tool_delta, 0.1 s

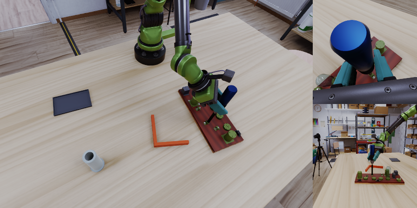R 258 443 304, 74 65 -19, -26 1 -97, 37. Camera 588, 6 83 56, 100 -7 0

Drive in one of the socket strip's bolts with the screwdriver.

R498499502500500500464
